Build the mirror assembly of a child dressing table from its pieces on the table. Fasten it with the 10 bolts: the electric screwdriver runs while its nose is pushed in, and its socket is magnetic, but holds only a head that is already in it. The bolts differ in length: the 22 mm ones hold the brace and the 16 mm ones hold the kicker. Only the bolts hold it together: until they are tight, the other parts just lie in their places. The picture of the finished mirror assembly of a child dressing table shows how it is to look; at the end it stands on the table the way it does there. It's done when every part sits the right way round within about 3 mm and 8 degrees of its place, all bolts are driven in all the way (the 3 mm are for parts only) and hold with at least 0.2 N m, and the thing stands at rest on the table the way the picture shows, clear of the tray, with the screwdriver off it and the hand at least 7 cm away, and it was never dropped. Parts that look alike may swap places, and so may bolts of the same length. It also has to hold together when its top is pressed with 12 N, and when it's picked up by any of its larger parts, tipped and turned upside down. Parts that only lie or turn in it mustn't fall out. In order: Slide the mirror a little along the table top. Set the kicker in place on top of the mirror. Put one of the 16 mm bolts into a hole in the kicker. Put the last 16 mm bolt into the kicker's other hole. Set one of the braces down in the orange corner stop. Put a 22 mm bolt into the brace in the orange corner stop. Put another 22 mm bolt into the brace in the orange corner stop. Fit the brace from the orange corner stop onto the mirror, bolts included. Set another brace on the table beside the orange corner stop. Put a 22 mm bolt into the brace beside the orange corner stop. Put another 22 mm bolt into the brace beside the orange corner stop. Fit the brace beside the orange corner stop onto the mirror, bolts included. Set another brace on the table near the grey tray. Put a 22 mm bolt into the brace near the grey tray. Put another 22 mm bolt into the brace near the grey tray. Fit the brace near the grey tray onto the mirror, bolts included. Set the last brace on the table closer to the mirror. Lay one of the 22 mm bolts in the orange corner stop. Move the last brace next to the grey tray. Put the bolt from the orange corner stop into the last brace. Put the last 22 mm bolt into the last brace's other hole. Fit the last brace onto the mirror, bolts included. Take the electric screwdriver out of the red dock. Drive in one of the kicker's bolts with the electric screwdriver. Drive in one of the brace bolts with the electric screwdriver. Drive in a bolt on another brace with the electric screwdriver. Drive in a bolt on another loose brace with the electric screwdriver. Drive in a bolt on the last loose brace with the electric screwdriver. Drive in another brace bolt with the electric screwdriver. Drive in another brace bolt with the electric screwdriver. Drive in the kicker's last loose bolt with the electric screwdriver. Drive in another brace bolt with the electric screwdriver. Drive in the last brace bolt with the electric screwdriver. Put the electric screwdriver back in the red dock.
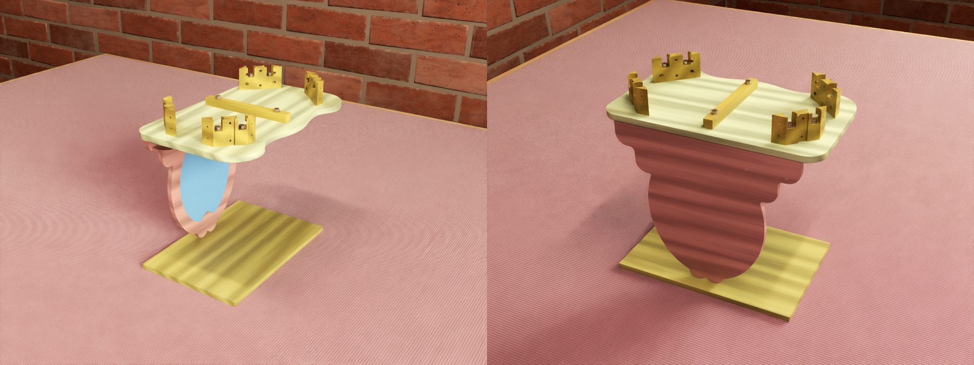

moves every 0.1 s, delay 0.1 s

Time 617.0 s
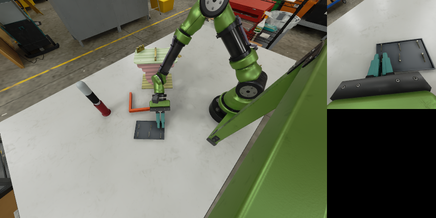C559 R495631302505563422400500493011e534530358

R500500499
hold
hold
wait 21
R500501500
R500502500499500500500
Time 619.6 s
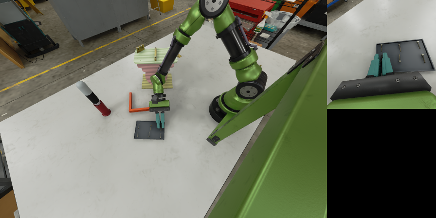C559 R495631302506563423400500493011e534530357

R499502500
R499502500
hold
hold
R500501501500500500497
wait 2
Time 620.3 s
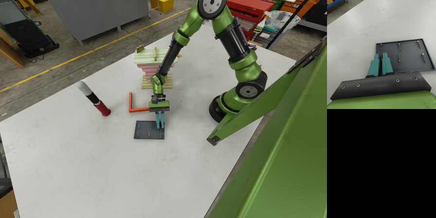C559 R495632302506562422400500492011e533531358

R500501500501500500506
R501501500501500500497
hold
hold
R500501500500500500506
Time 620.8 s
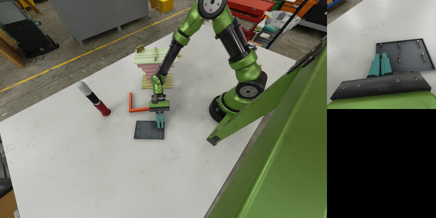C559 R495632302506563422400500493007e533531358

hold
hold
hold
hold
hold
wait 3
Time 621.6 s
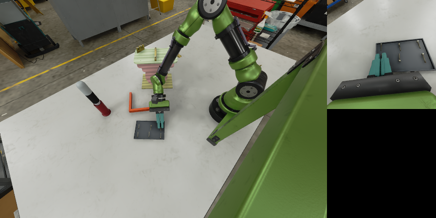C559 R495632302506563422400500493007e533531358

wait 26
R500500500
R500495500
R500490500501500500500
R500487505506500501500
R501488512512499502500
R502490521519497503500
R502492527526497504500
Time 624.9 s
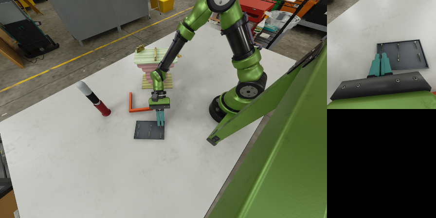C559 R495627305505570428400499492007e538524353

R503494531530497505500
R503495533530496505500
R503496534530496505500
R503496534531497505500
R503496534531497505500
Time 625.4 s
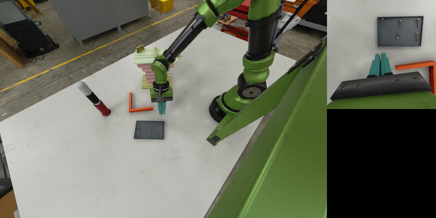C559 R497624321501596473401496484007e550512336

R502496535530497505500
R502497536530497505500
R502497536531497504500
R502498532529497504500e496502488
R502501527525498504500
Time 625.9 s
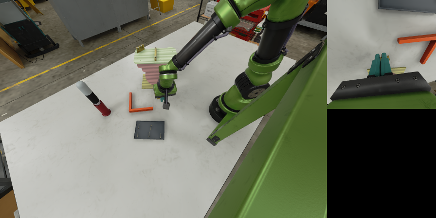C559 R498622340491596528403498477007e555509324

R501506520517498503500e487506497
R500510513510499502500
R500513507505500501500e486507501
R501512502
R501507500
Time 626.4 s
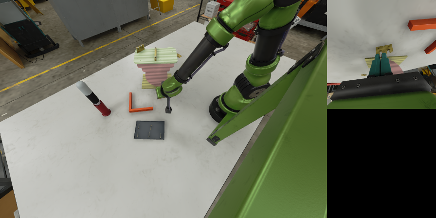C559 R498625349486584553403500474007e549512322

hold
R500501500
hold
hold
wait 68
R499502500
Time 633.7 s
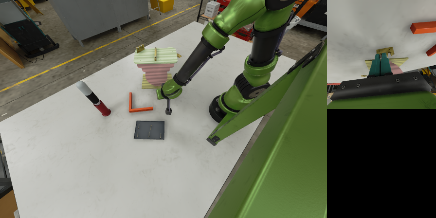C559 R498627349486583553403500474007e547513322

hold
R500502501
R500502501
R501503501
hold
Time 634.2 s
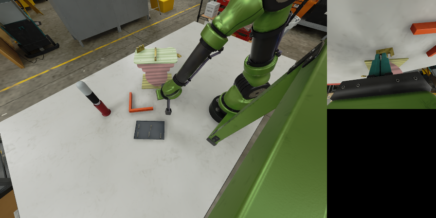C559 R498628350486583553403500474007e547513322

hold
hold
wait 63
R500500500
R500499499
R500498500
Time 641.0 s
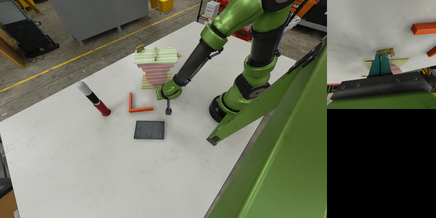C559 R498628350486583553403500474007e546513322

hold
hold
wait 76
R501501500
hold
R501501501
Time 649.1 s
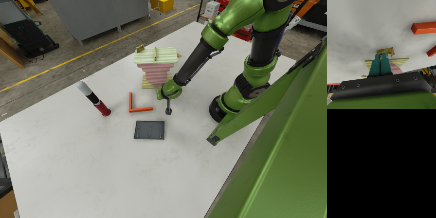C559 R499628350486584553403500474007e547513322

R500502501
hold
R500502500
R500501500
hold
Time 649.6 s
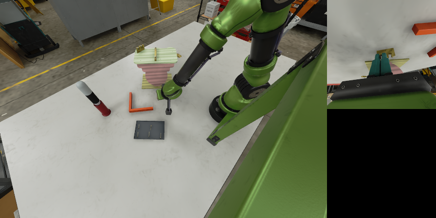C559 R499629350486583553403500474007e546513322

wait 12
R500500500500500500514
R500500500500500500504
hold
hold
hold
hold
hold
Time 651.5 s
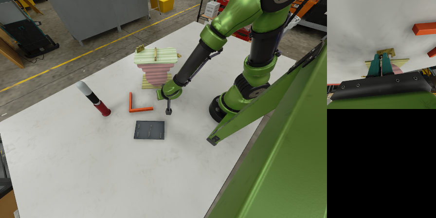C559 R499629350486583553403500474011e546513322

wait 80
R500499500500500500505
R501496498
R502492496499500500500
R505489490494501499500
R508490483487503499500
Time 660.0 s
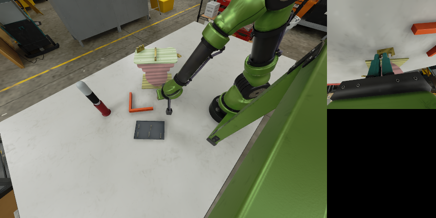C559 R499627349485584553403500474013e548512322

R510492475479505499497
R510494468474506498500
R505495465472506498500
R499497463471506498500
R492498464471506498500
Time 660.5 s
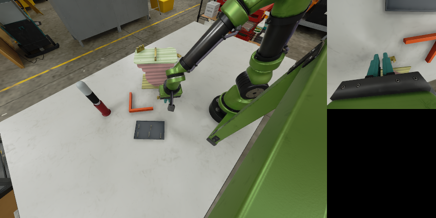C559 R503623335491598519401494484013e559508329

R485499465471506499500
R481500467470506498500
R478500469470506498500
R476501471470506499500
R475502473471507499500
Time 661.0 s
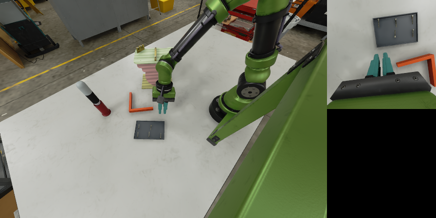C559 R496622317494594467400493499013e553511340

R476504475471507498500
R478506478472506498500
R483510483478505499500
R489513488486503499500
R495514493493502500500
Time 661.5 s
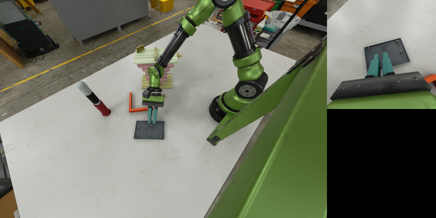C559 R484625305490568427401499512013e539527359

R499512498497501500500
R500507500
hold
hold
hold
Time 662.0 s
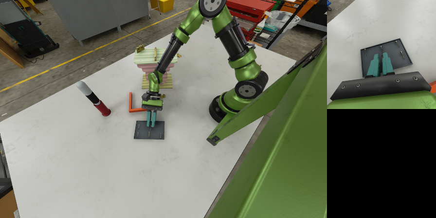C559 R483630303490563423401500513013e535533363

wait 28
R500501500
R500503500
R500505499
R500505499
R499505500
hold
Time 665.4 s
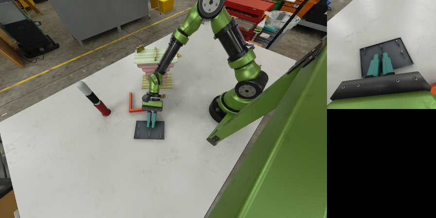C559 R483631303490563423401500513013e534534364

R500501500
R500500500500500500497
hold
hold
hold
R500501500500500500497
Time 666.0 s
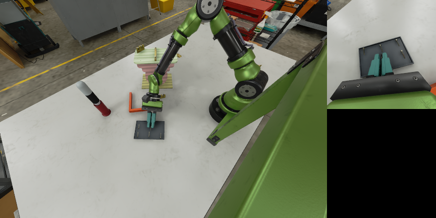C559 R483632303490563423401500513009e534535364

hold
hold
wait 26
R500499500
R500495500
R501490501502500500500
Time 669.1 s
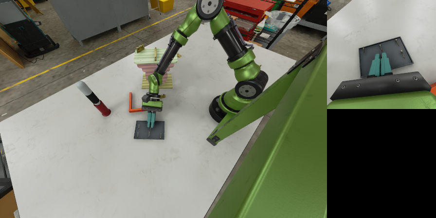C559 R482632303490563423401500513006e534535364

R502488505506499501500
R503489510511497501500
R505492518519495501500
R506494524524494501500
R506494526526494502500
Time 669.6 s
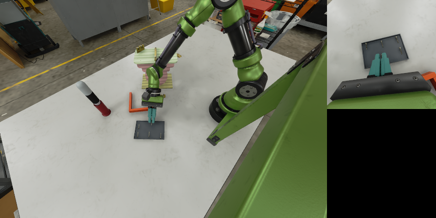C559 R484626309492578438400496508006e539525355

R506495527527494502500
R506495529528494502500
R507495530528494501500
R507496530528494501500
R506497530528494502500
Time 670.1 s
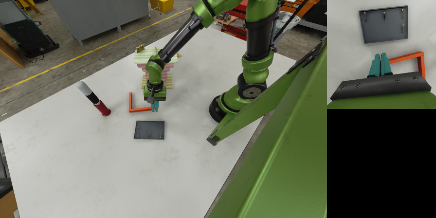C559 R488623324493598483401492493006e547513337

R507496530528494502500
R508496530528494501500
R507497530528494501500
R505498529527494502500e498501486
R505501525524495501500e494503493
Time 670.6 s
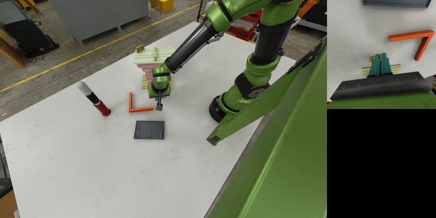C559 R491621340489594532402496479006e551511324

R504504520519496501500e491505496
R503508512512497501500
R502511506506499500500e488506501
R501512503
R500509502
